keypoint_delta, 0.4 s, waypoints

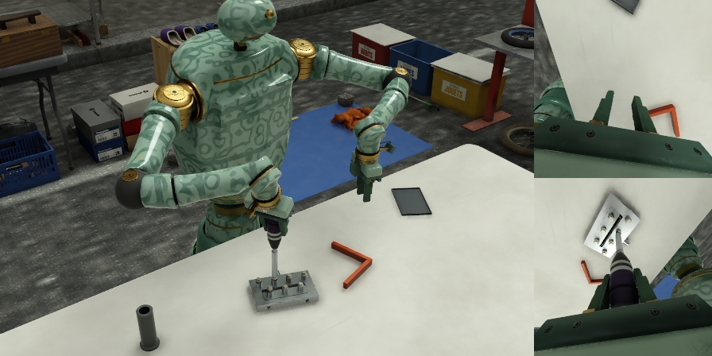R 10 926 1220, 15 94 31, -90 0 45, 37. L 274 1009 1492, 0 100 0, 30 0 -95, 32. Base. Camera 1132, -1 54 84, 100 1 0

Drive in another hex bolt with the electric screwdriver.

R500505501489500504507500495 L500500500 B500500500
